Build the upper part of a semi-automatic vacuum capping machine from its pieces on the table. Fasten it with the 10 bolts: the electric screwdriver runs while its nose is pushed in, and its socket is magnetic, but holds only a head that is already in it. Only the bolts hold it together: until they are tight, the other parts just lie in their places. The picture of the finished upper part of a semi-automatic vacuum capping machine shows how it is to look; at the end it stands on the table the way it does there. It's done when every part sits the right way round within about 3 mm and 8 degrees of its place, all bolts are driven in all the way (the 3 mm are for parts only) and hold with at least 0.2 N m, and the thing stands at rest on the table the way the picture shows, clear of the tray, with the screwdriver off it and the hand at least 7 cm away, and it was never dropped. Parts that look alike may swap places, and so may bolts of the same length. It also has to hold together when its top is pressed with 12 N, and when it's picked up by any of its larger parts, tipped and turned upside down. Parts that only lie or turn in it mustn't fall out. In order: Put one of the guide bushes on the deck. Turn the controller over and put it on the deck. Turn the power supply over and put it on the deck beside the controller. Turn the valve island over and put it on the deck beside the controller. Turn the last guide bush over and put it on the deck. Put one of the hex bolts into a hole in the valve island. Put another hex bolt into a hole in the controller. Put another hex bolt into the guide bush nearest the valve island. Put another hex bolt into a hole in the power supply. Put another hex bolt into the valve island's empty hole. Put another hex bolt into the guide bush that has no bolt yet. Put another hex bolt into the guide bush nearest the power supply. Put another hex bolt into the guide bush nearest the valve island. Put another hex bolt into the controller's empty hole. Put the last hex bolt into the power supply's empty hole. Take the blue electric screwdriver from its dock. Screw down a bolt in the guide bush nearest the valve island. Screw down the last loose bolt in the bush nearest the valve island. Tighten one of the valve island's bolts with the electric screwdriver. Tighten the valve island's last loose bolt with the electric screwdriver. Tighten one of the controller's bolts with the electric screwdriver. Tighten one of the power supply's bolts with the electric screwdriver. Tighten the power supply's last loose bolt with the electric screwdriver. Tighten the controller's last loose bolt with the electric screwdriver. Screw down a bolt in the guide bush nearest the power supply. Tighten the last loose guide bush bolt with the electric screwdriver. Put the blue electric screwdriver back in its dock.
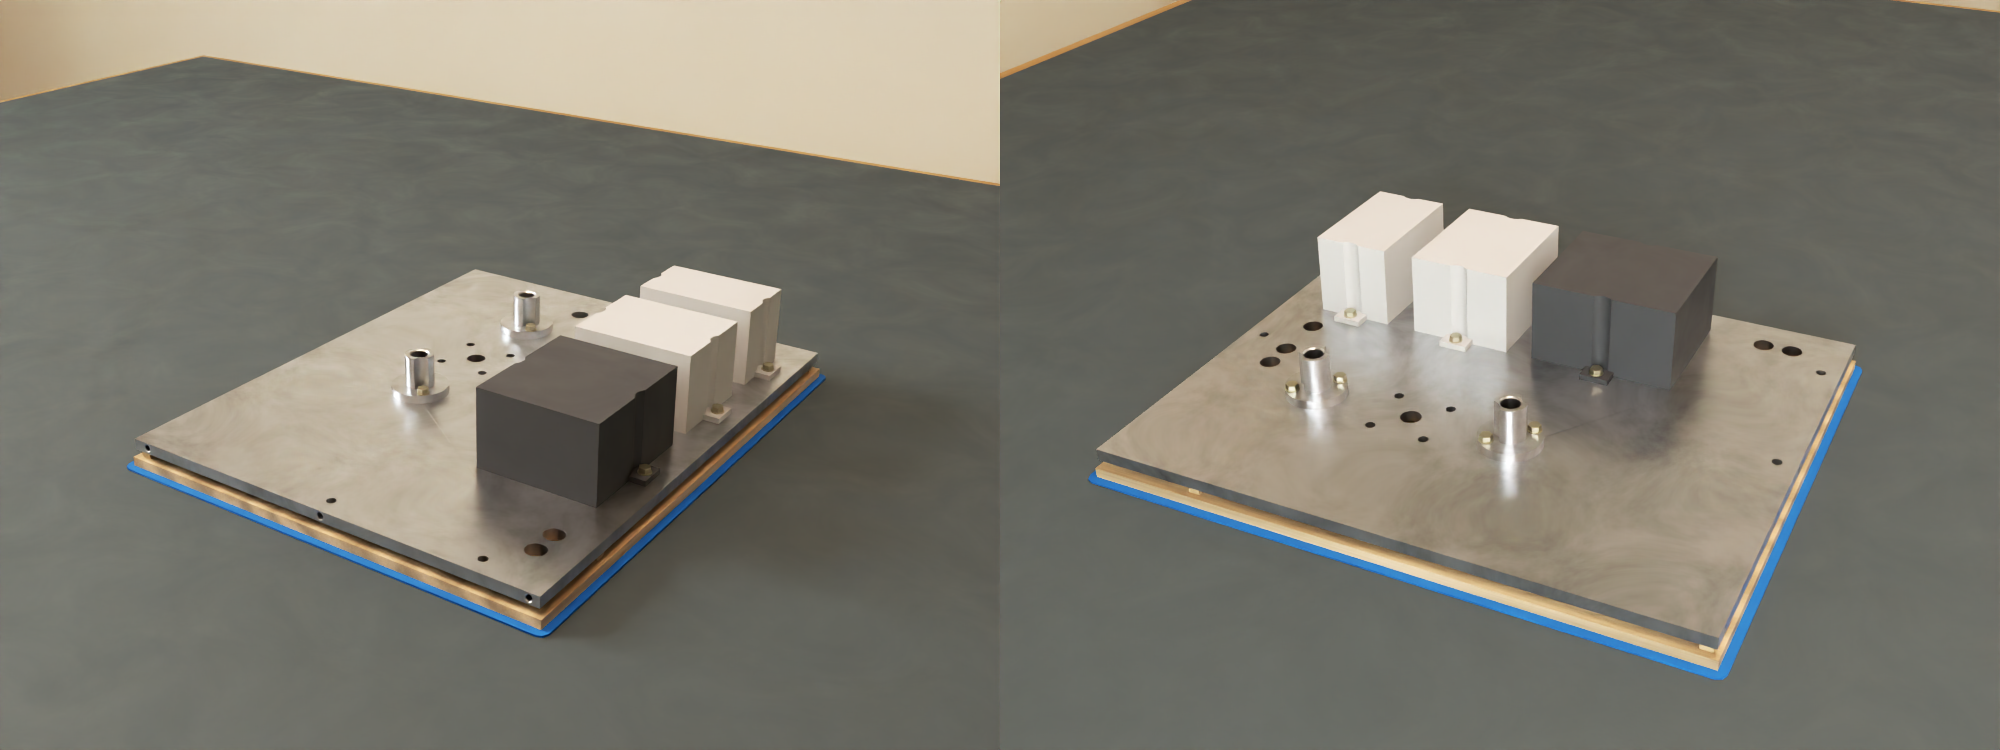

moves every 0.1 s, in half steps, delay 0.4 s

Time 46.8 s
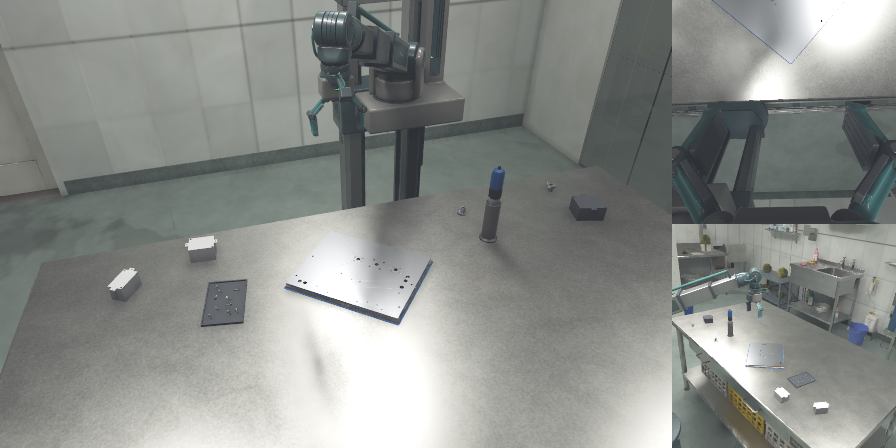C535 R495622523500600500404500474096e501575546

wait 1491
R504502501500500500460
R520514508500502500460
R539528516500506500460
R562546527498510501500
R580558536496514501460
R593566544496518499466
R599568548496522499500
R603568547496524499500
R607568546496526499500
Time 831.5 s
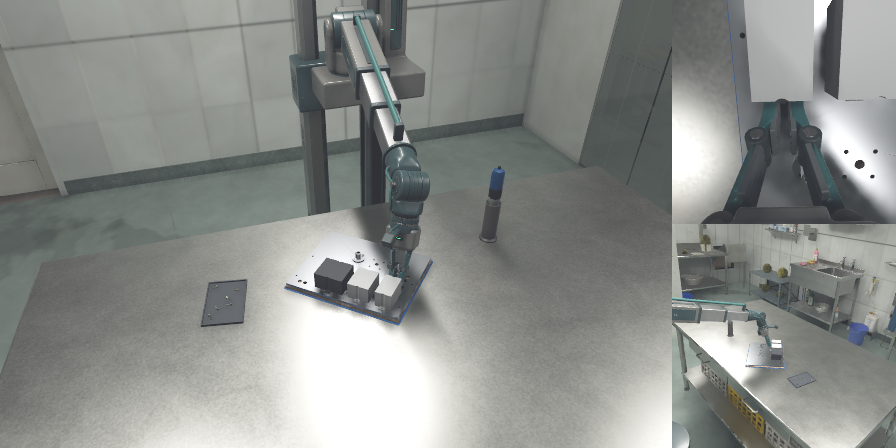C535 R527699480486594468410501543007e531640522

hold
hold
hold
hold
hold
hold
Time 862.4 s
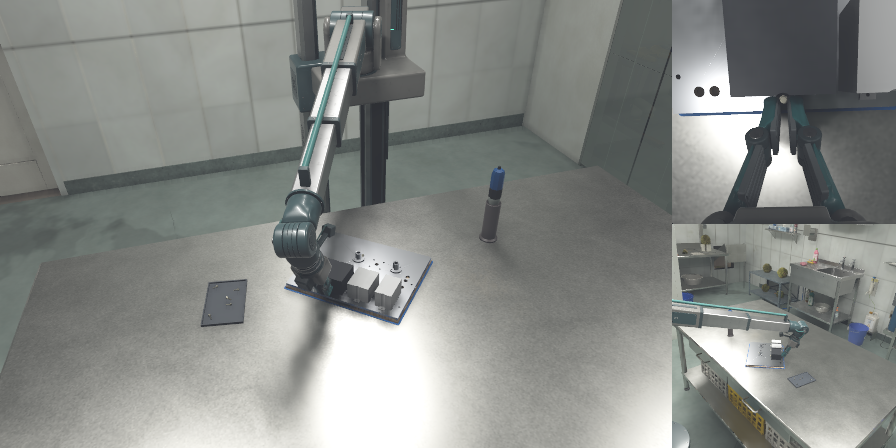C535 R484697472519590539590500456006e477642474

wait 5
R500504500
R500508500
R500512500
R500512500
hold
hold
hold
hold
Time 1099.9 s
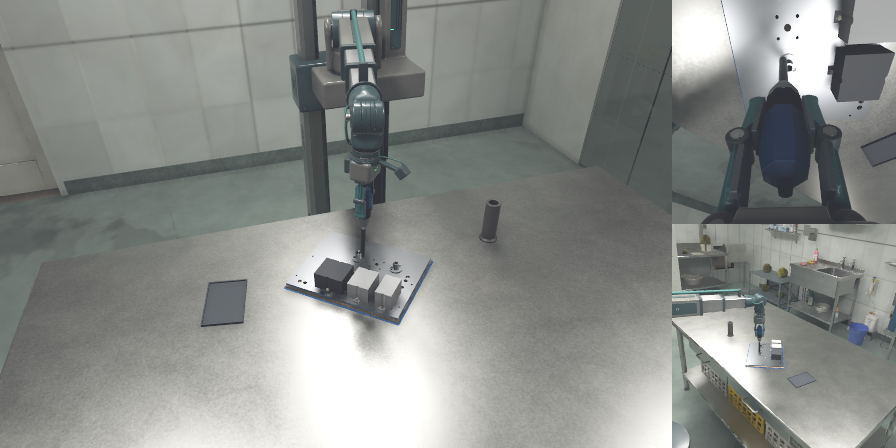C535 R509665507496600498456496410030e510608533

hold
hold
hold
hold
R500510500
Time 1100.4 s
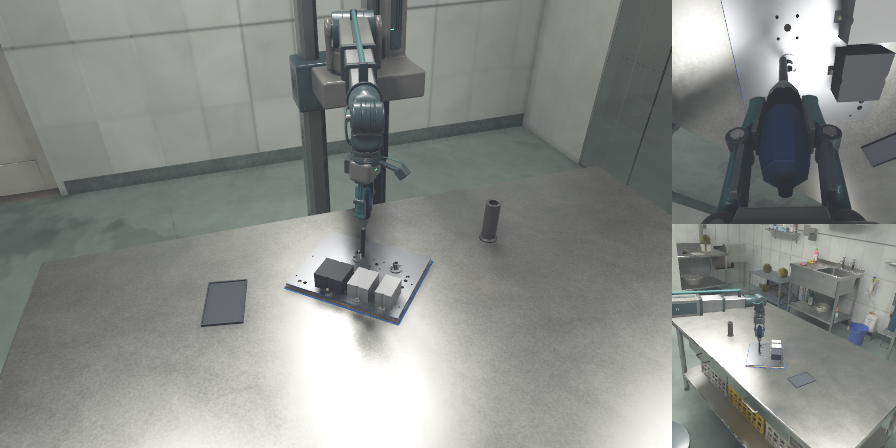C535 R509665507496600498456496410030e510608533

hold
hold
hold
hold
hold
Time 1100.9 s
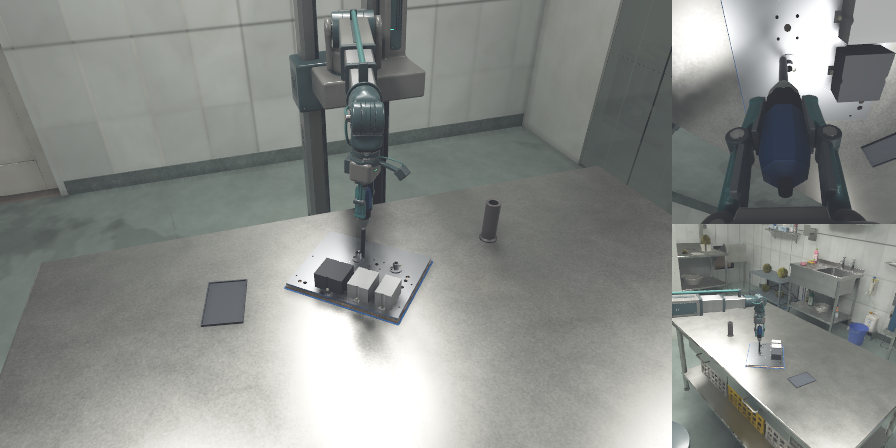C535 R509665507496600498456496410030e510608533

R500510500
hold
hold
hold
hold
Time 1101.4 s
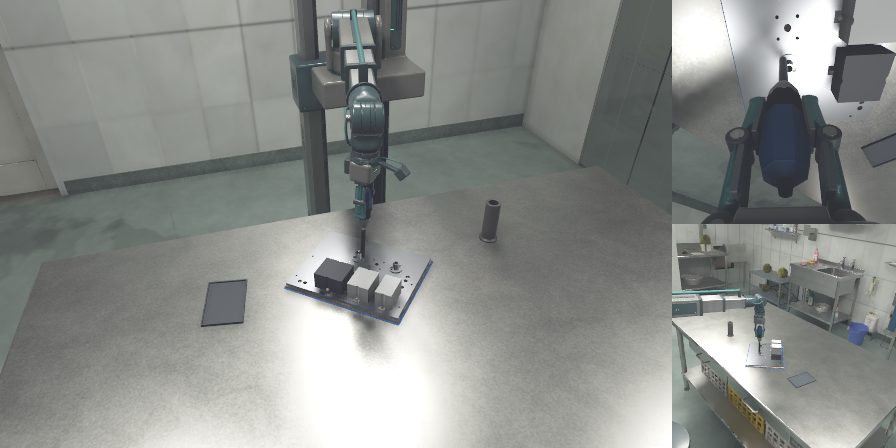C535 R509665507496600498456496410030e510608533

hold
R500510500
hold
hold
hold
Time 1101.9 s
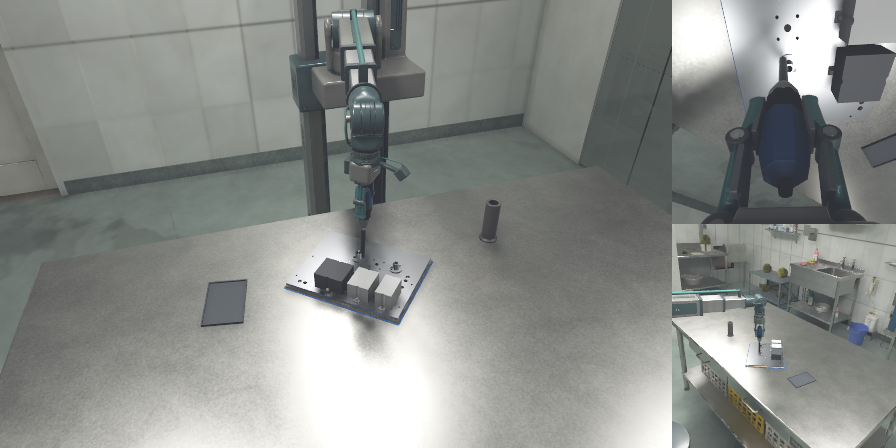C535 R509666507496600498456496410030e510608533

hold
hold
hold
hold
hold
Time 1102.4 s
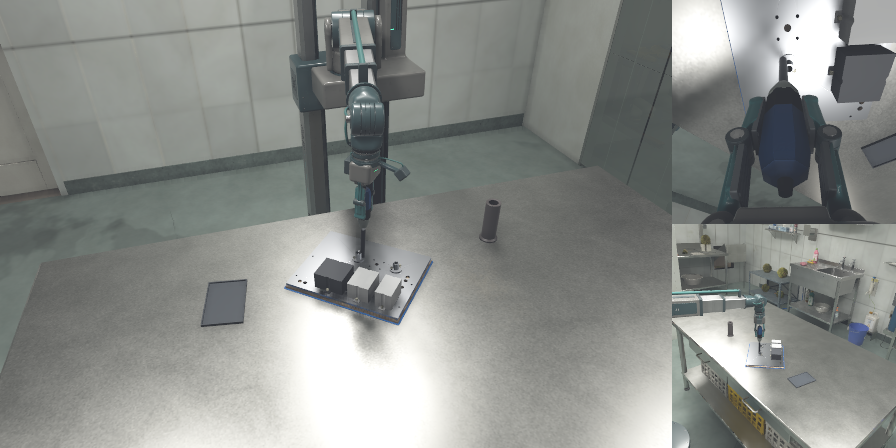C535 R509666507496600498456496410030e510608533

hold
hold
hold
hold
hold
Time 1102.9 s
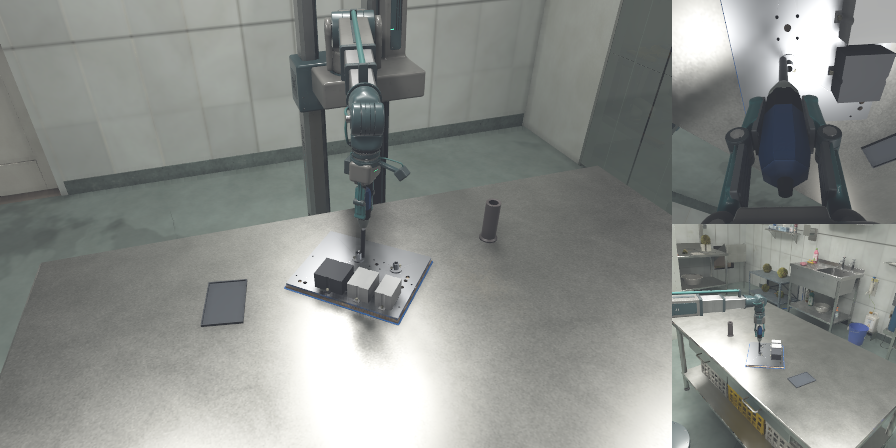C535 R509666507496600498456496410030e510608533

hold
hold
hold
hold
hold
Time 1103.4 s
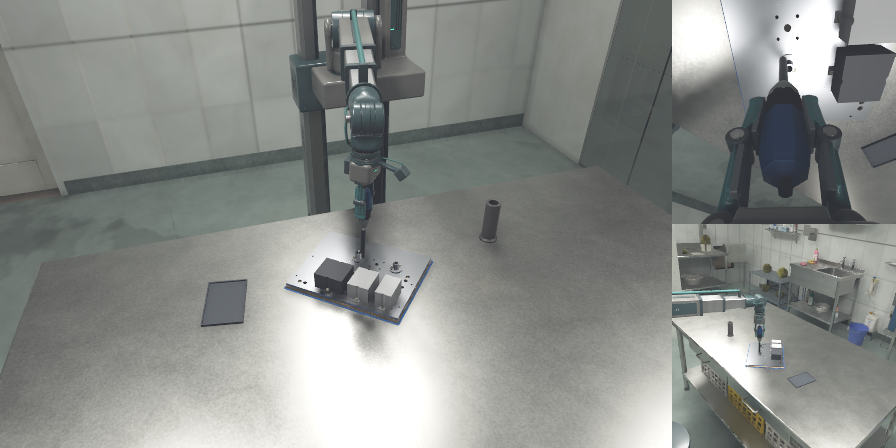C535 R509666507496600498456496410030e510608533

hold
hold
hold
hold
hold
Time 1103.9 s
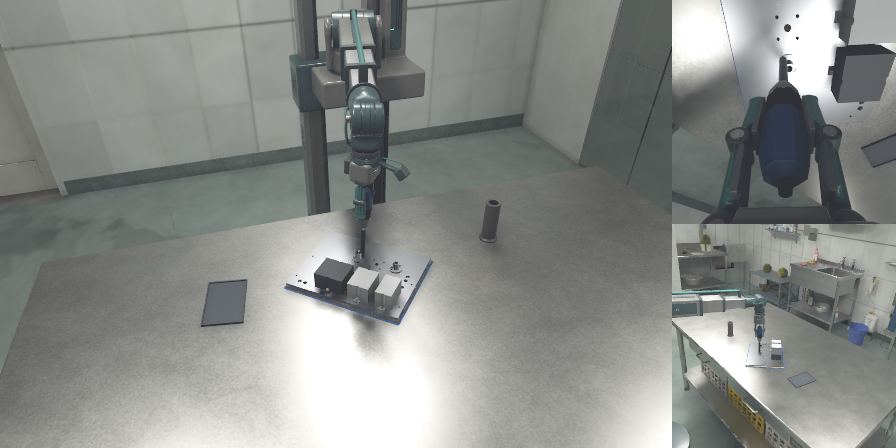C535 R509666507496600498456496410030e510608533

hold
R503504501
R503488501
R504470501
R503452501503500497500
R492444496502500495500
R469454490502500493500
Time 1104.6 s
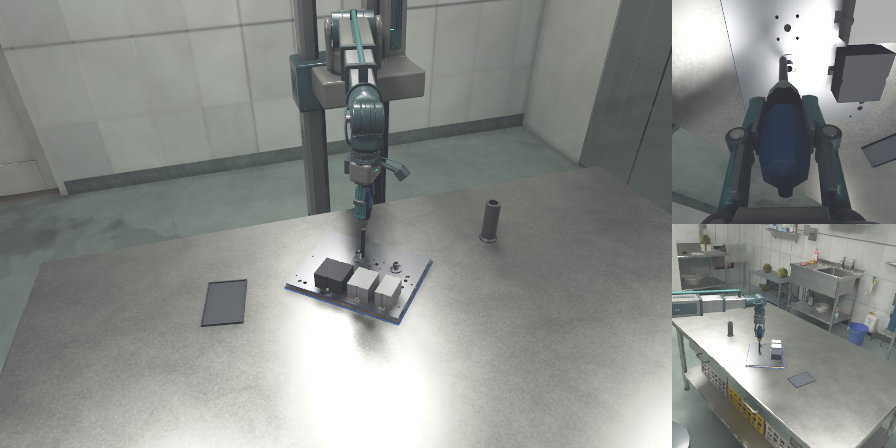C535 R509665507496600498456496410030e510608533

R452476483502500493500
R445494481502500493500
R454504484502500495500
R474516492
R490522497
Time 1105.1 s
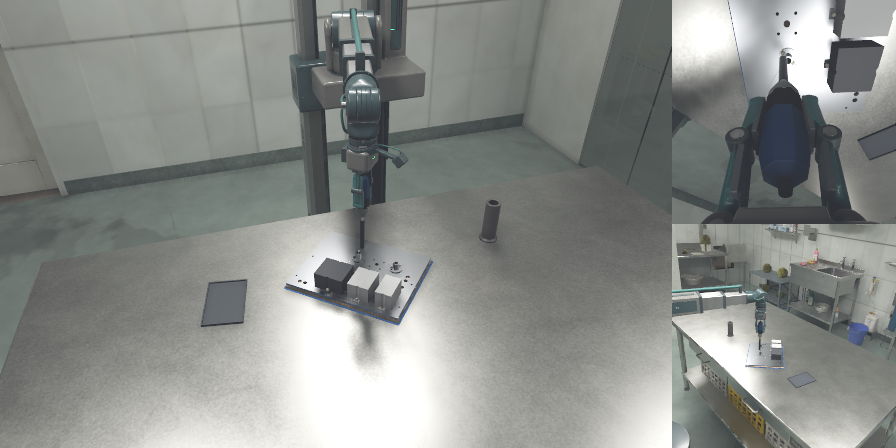C535 R506657506499600500456499410030e506601531

R501522502502500499500
R505516502
hold
hold
hold
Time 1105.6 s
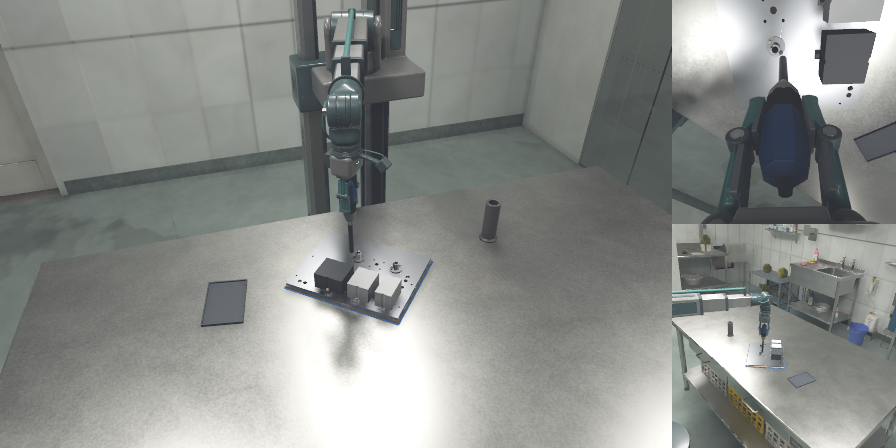C535 R500660504501600501456501410030e500603528

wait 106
R501500502
R503502501
R502506499
R501506497
R501504497
R502502499
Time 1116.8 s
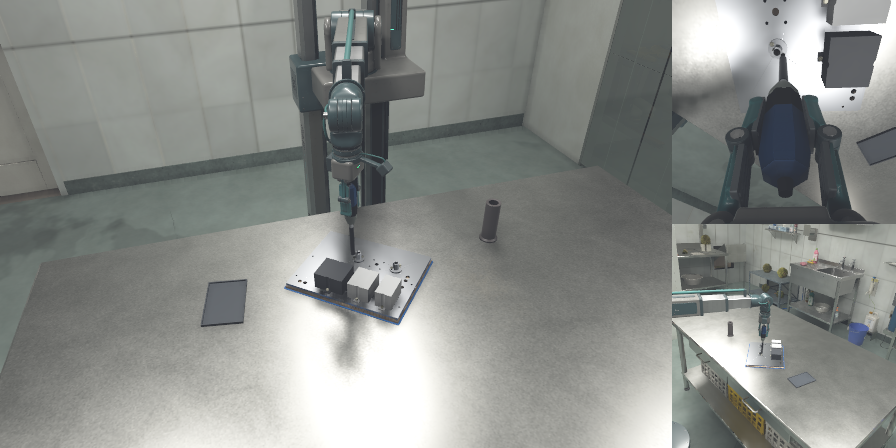C535 R501661504502600501456502410030e500605528

hold
R500500500
hold
hold
hold
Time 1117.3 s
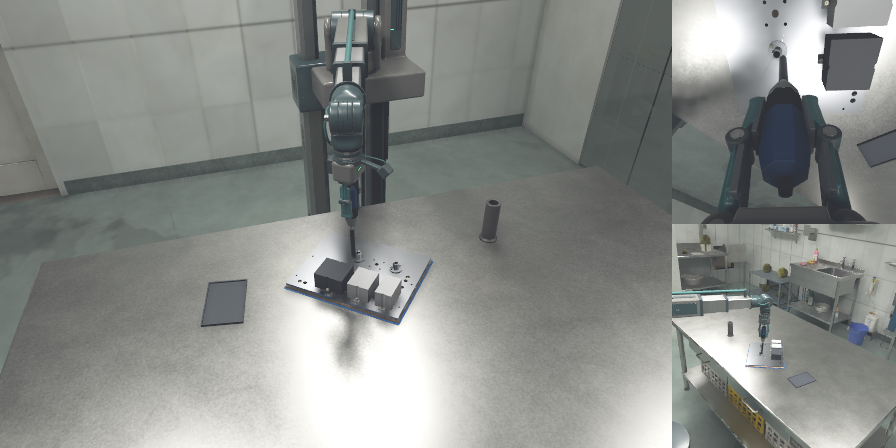C535 R501662504502600501456502410030e501606528

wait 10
R502498499
hold
hold
R500498500
hold
hold
hold
hold
hold
hold
hold
R500500500
R500504500
R500508500
R500512500
R500514500
hold
R500508500
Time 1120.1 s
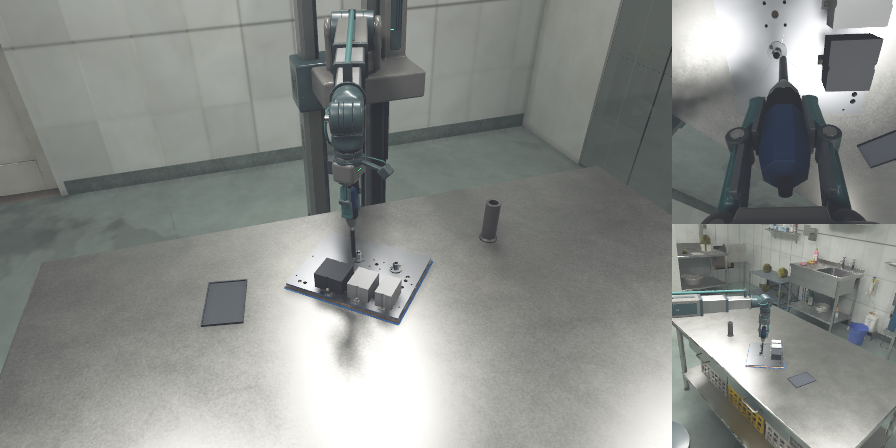C535 R501663504502600501456502410030e501606528

hold
hold
R500508500
hold
R500510500
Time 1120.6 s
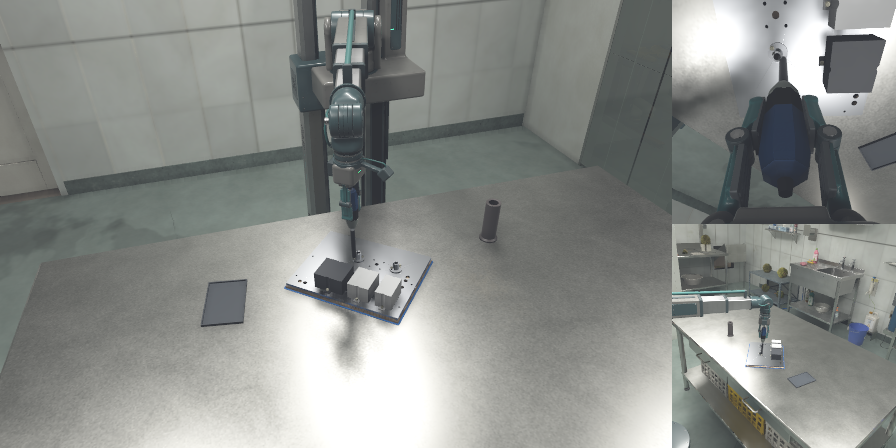C535 R501664504502600502456502410030e501607528

hold
hold
hold
R499508498
R499510498
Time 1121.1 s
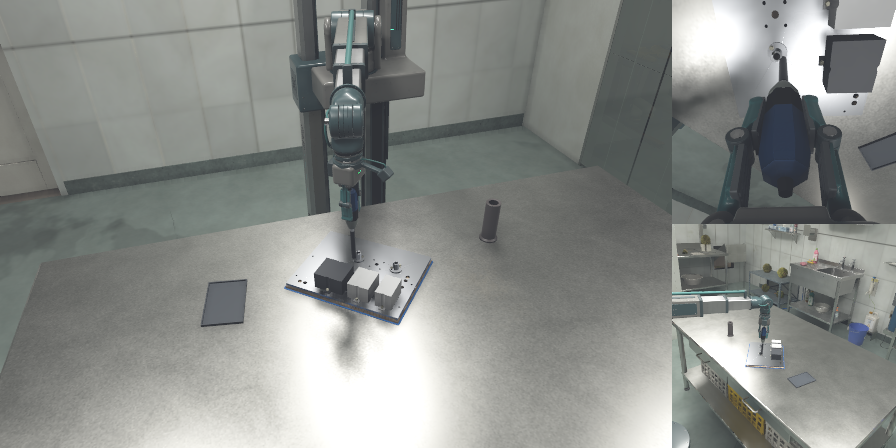C535 R501664504502600502456502410030e501607528

hold
hold
hold
hold
R500510500
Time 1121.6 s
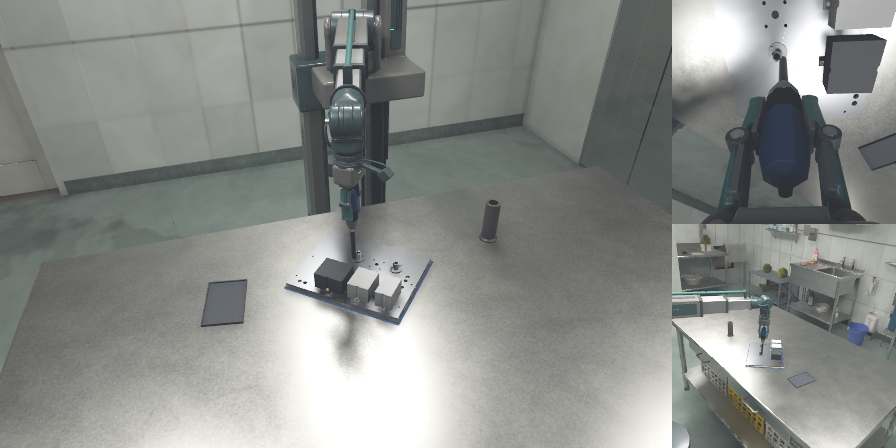C535 R501664504502600502456502410030e501608528

hold
hold
hold
hold
R500510500
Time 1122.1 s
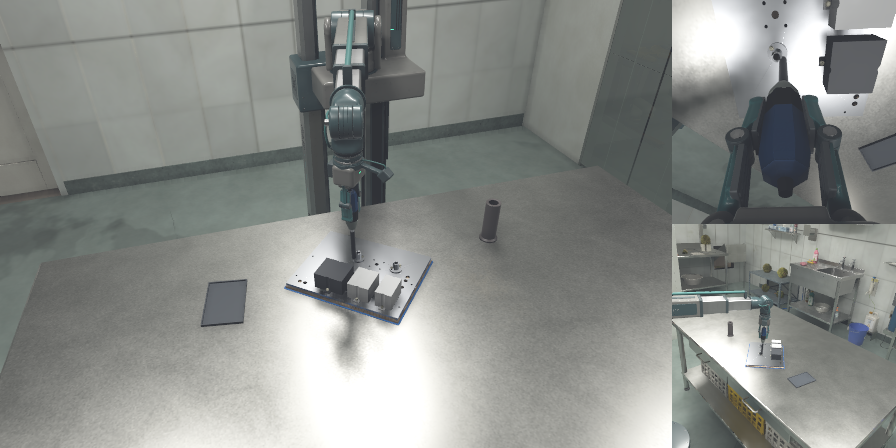C535 R501665504502600502456502410030e501608528

hold
hold
hold
R499510498
hold
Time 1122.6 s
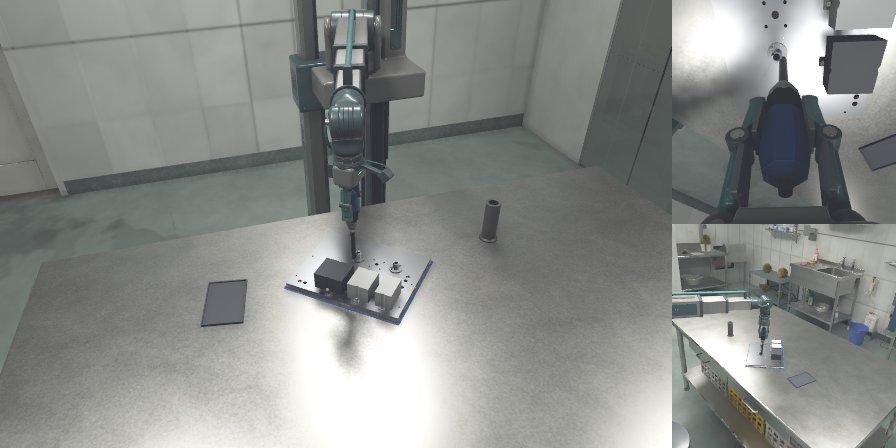C535 R501665504502600502456502410030e501608528

hold
hold
hold
R500510500
hold
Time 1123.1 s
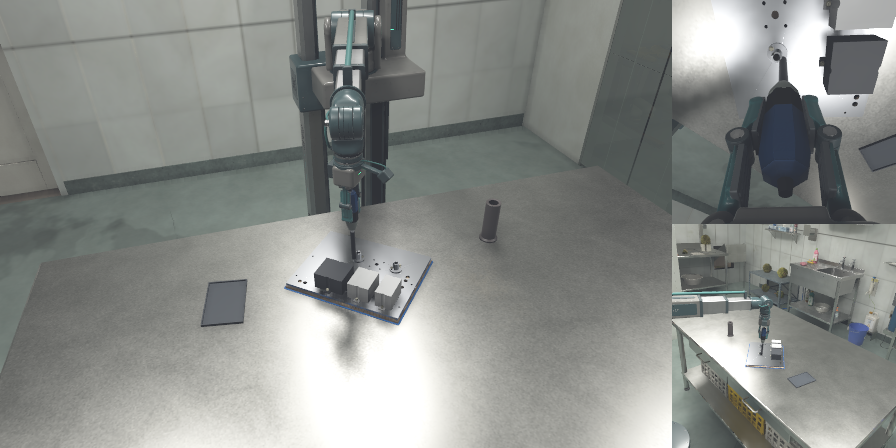C535 R501665504502600502456502410030e501608528

hold
hold
hold
R499510498
hold
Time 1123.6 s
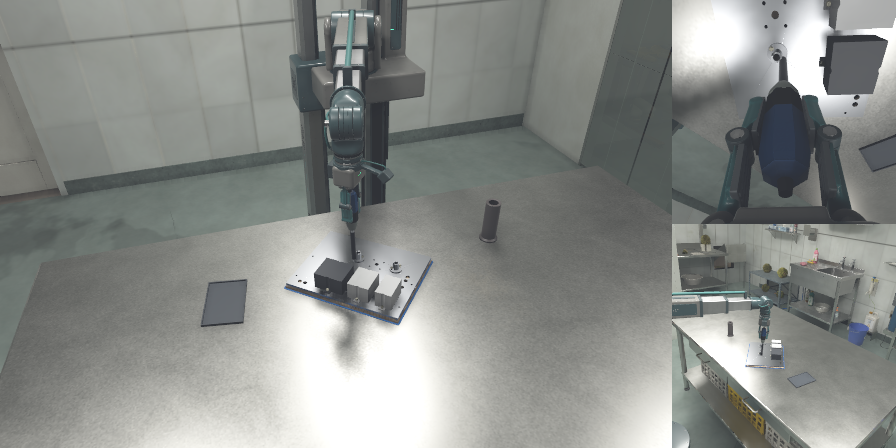C535 R501665504502600502456502410030e501608528

hold
R500510500
hold
R500510500
hold
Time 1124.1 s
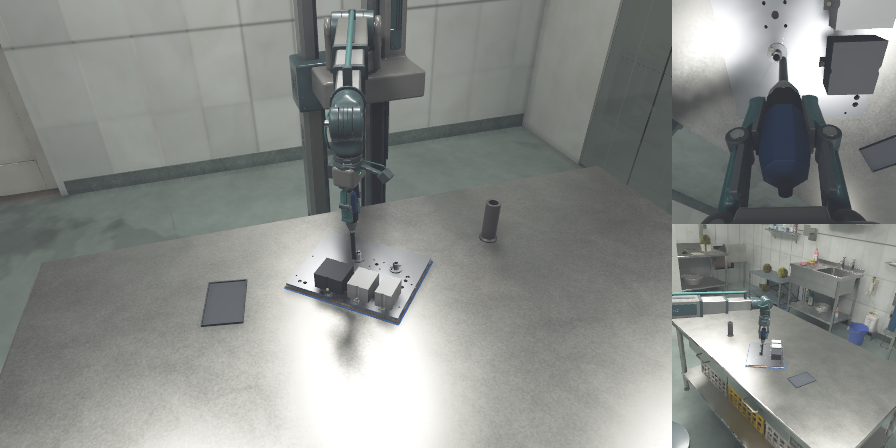C535 R501665504502600502456502410030e501608528

hold
hold
hold
R499510498
hold
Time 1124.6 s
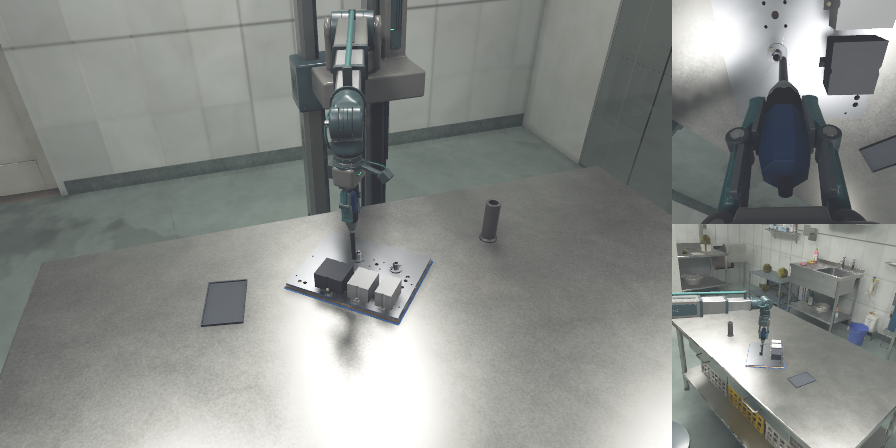C535 R501666504502600502456502410030e501608528

hold
hold
hold
hold
hold
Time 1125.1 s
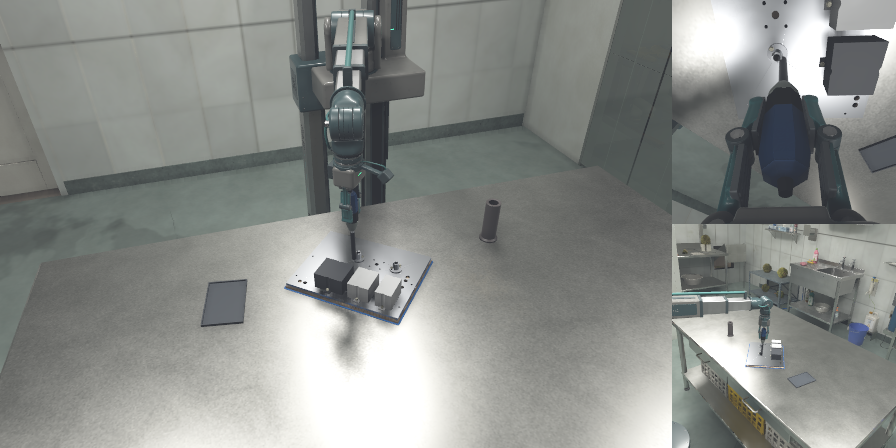C535 R501666504502600502457502410030e501609528

hold
hold
hold
hold
hold
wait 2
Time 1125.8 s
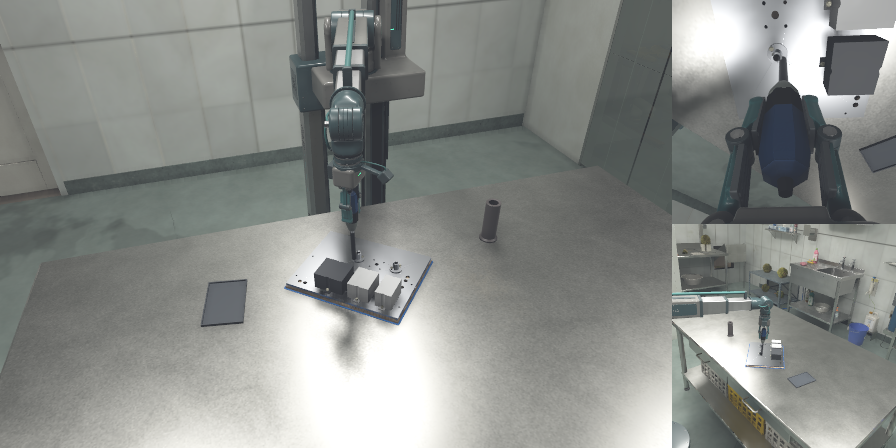C535 R501666504502600502456502410030e501609528

hold
hold
hold
hold
hold
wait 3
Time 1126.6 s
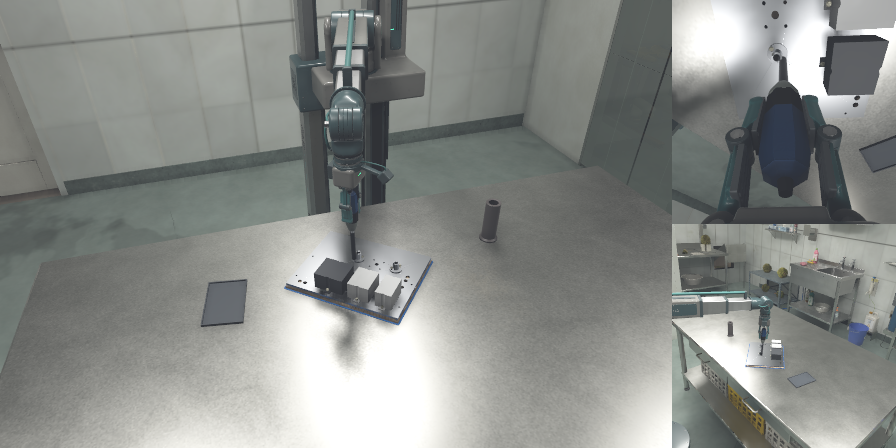C535 R501666504502600502456502410030e501609528

hold
hold
hold
hold
hold
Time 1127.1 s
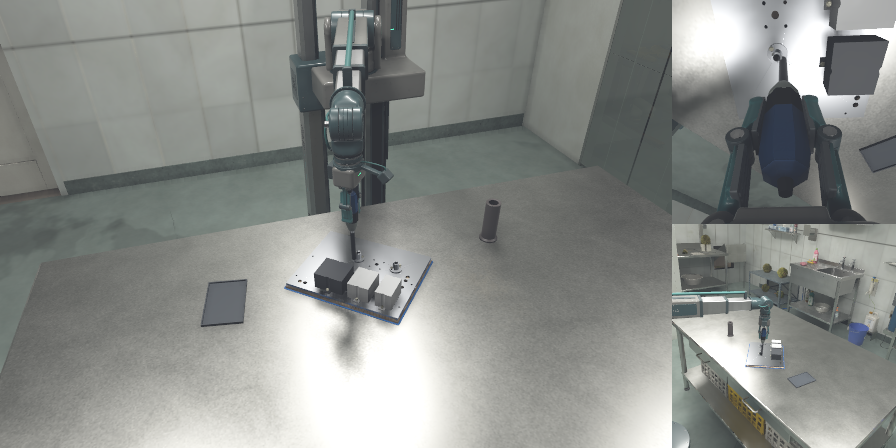C535 R501666504502600502456502410030e501609528

hold
hold
hold
hold
hold
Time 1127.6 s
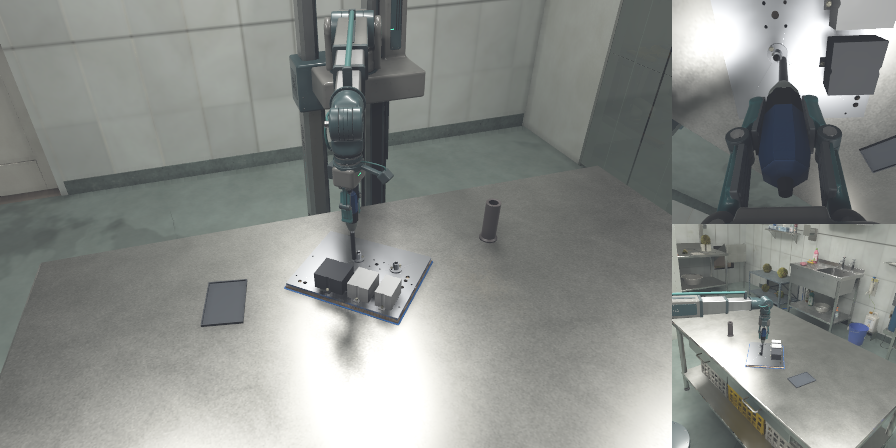C535 R501666504502600502456502410030e501609528

hold
hold
hold
hold
hold
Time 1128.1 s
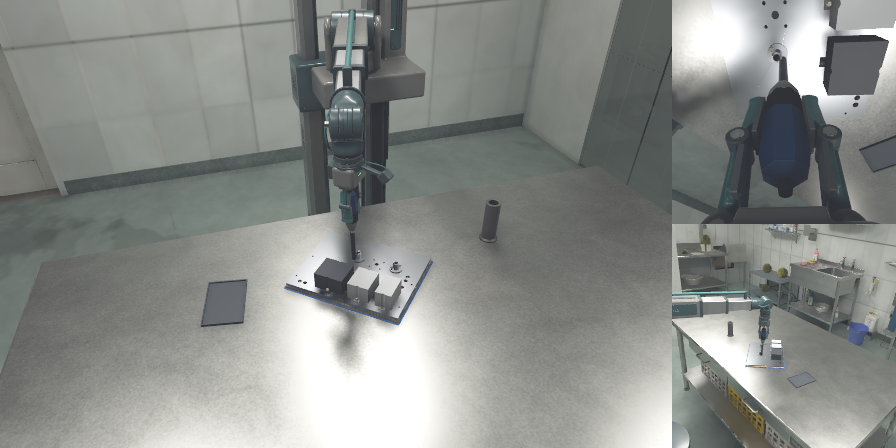C535 R501666504502600502456502410030e501609528

hold
hold
hold
hold
hold
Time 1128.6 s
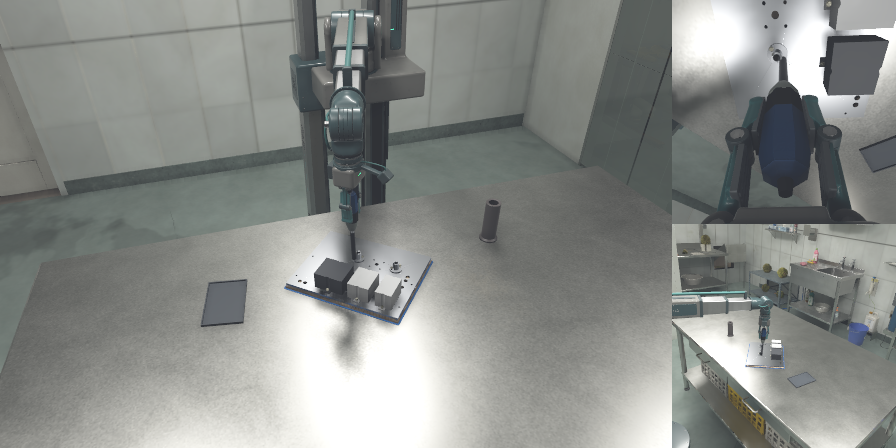C535 R501666504502600502456502410030e501609528

hold
hold
hold
hold
hold
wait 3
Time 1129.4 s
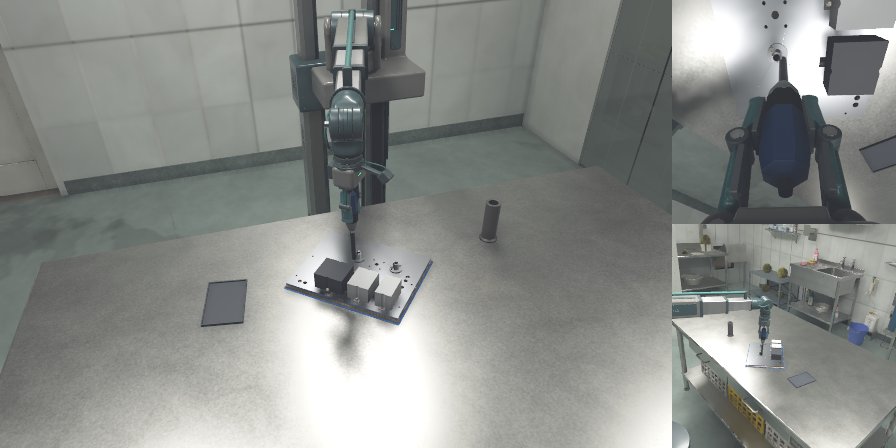C535 R501666504502600502456502410030e501609528

hold
hold
hold
hold
hold
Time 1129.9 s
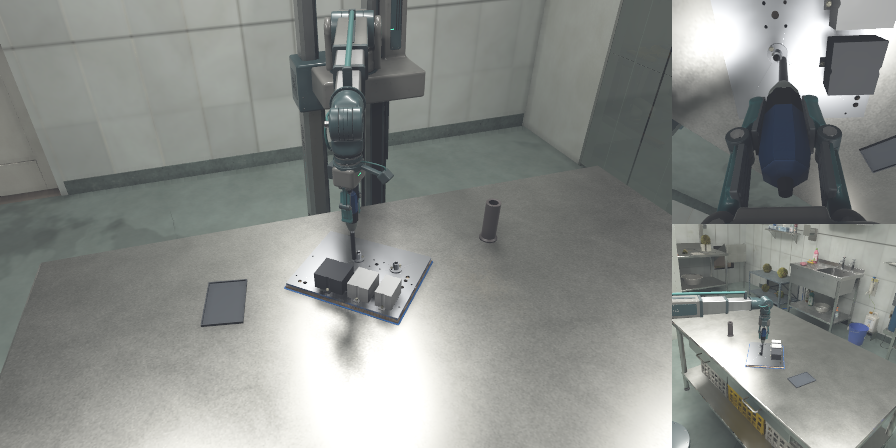C535 R501666504502600502456502410030e501609528

hold
hold
hold
hold
hold
R500506500
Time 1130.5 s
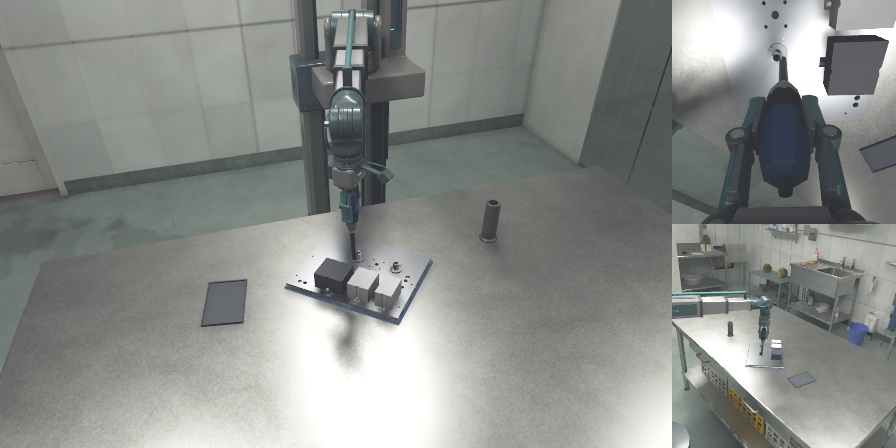C535 R501666504502600502456502410030e501609528

R496488499
R490470495497500503500
R480464479495500504500
R470466462492500507500
R470480455492500507500
R474494454494500506500
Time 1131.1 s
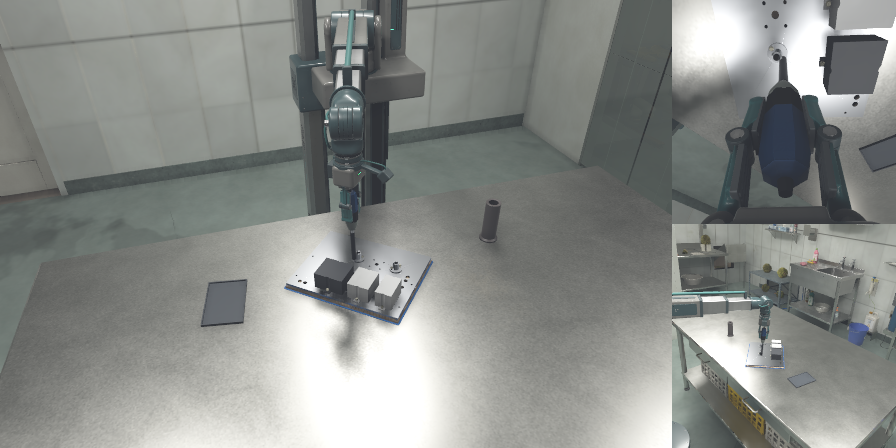C535 R501664504502600502456503410030e500607528

R483504462
R488508472
R494506483
R497504492498502501500
hold
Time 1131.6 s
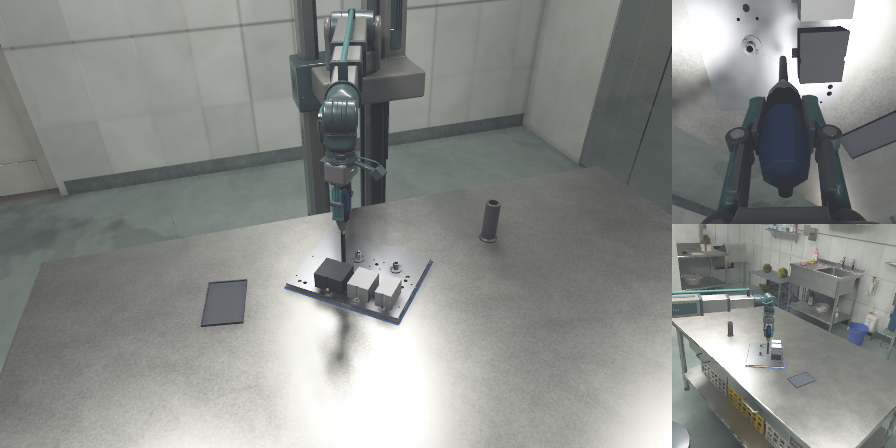C535 R495660496498600497456496410030e498604522

hold
hold
hold
hold
hold
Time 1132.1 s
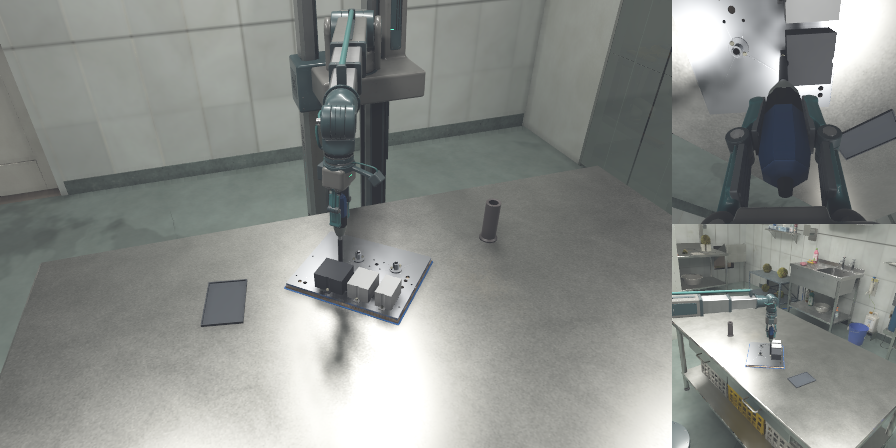C535 R495661494497600496455495411030e497605521

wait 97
R500500500
R500504500
R500508500
R500510500
R500512500
R501512502
R499512503
R499512503
R498514501
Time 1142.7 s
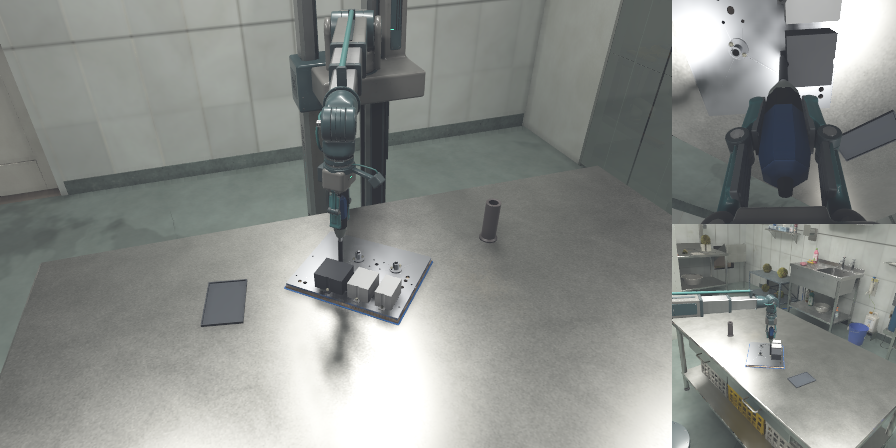C535 R495663494497600496455495411030e497606521

hold
R500508500
hold
R498508501
hold
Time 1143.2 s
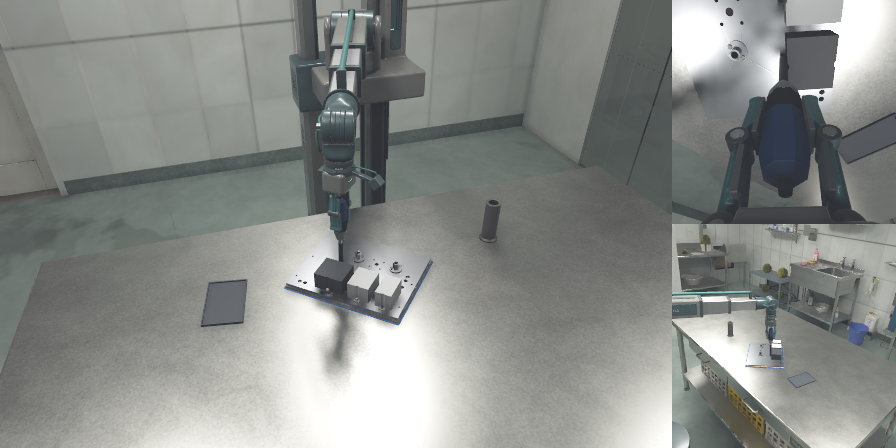C535 R495665494498600495455495411030e497608521

R498510501
hold
hold
hold
R498510501
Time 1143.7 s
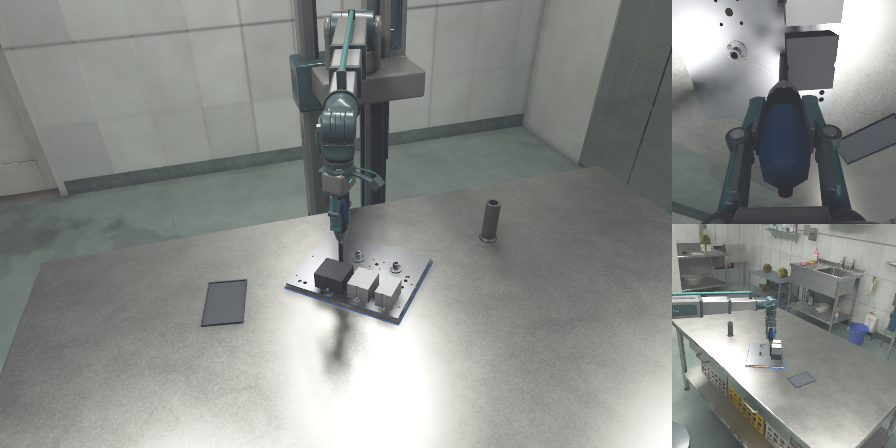C535 R495665494498600495455495411030e497608521

hold
hold
hold
hold
R501510502
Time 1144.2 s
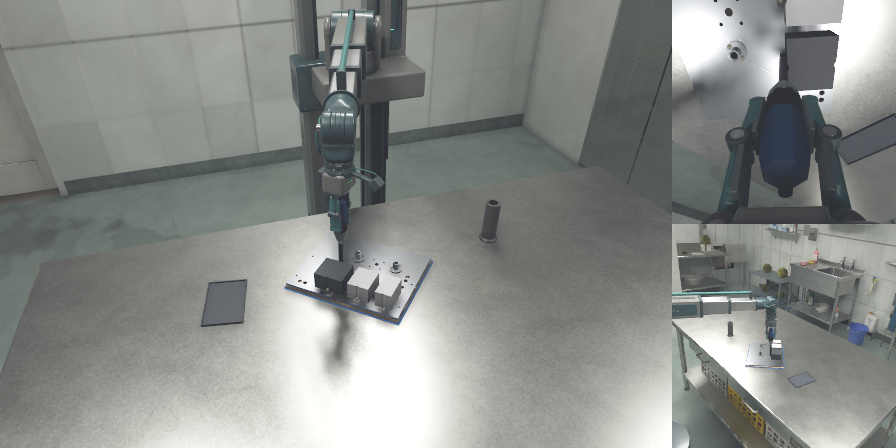C535 R495665494498600495455495411030e497608521

hold
hold
R498510501
hold
hold
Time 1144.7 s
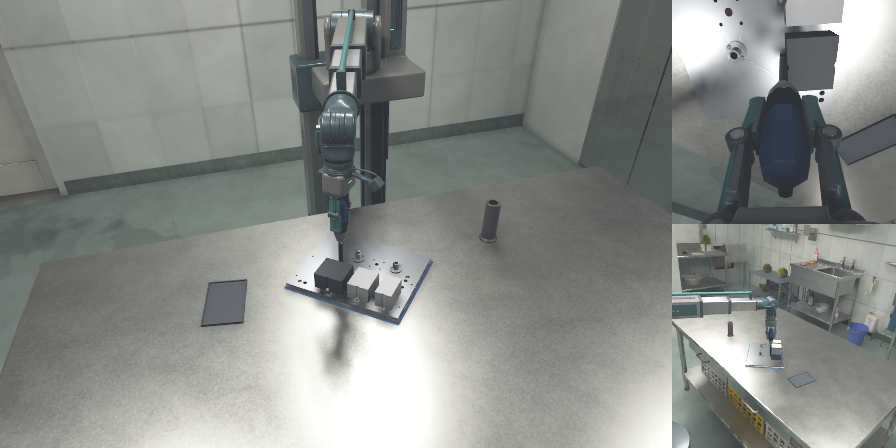C535 R495665494498600495455495411030e497608521

hold
hold
hold
R498510501
hold
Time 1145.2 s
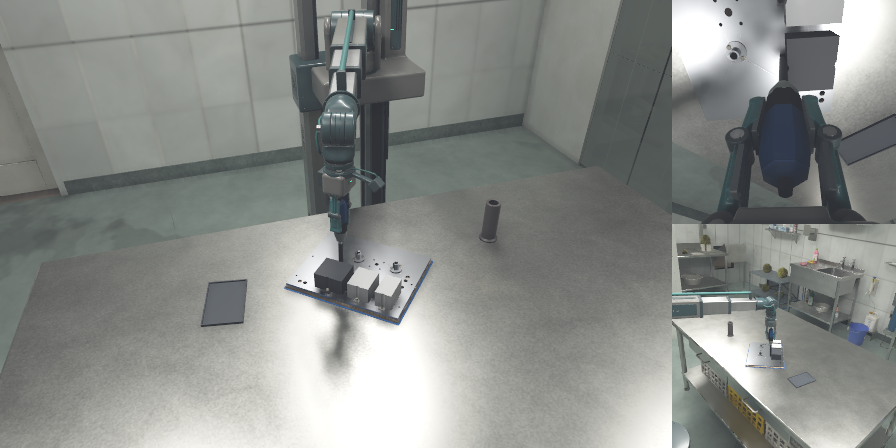C535 R495665494498600495455495411030e497608521

hold
hold
R501510502
hold
hold
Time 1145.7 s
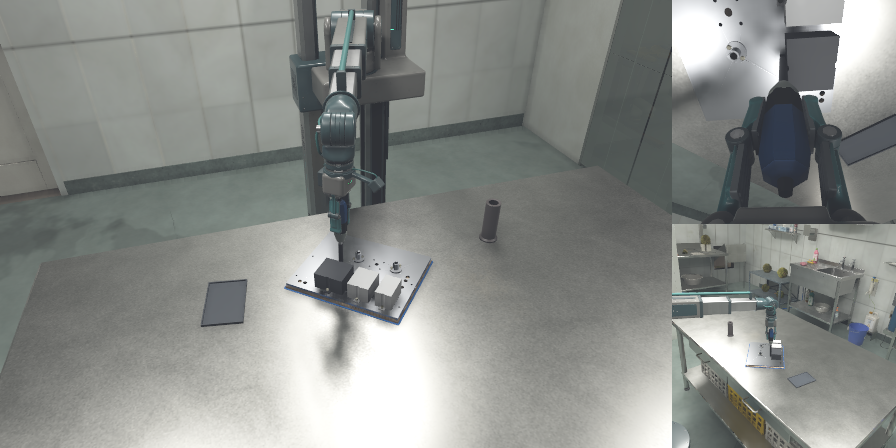C535 R495666494498600495455495411030e497609521

R498510501
R498510501
hold
hold
hold
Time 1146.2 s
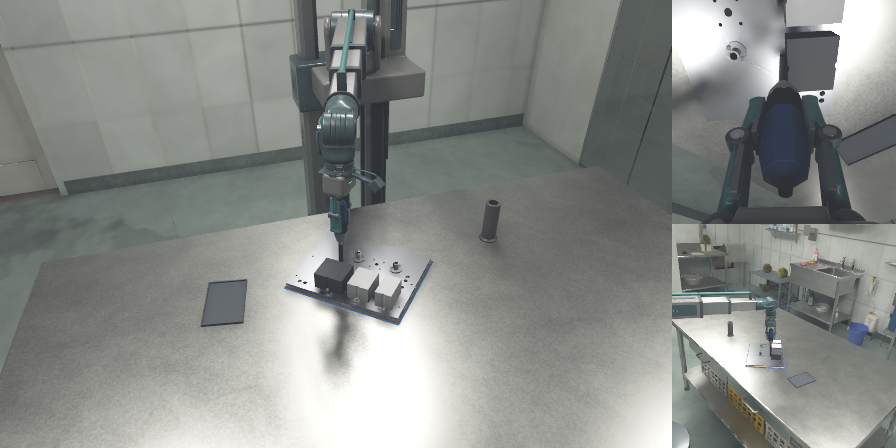C535 R495666494497600495455494411030e497609521

hold
hold
R498510501
hold
hold
